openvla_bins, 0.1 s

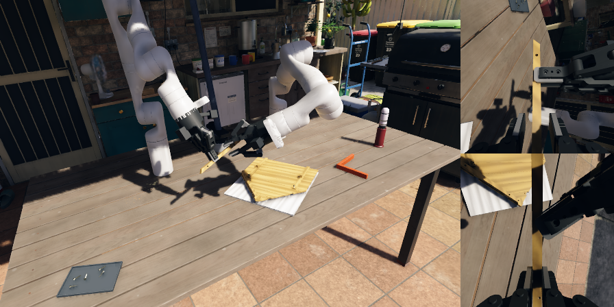R -60 2 850, 50 83 25, 56 -10 -82, 9. L 9 -21 873, -84 39 37, -50 -83 -25, 28. Camera 641, -7 -88 -46

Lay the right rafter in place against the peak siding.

128 128 128 128 128 128 1 128 128 128 128 128 128 1
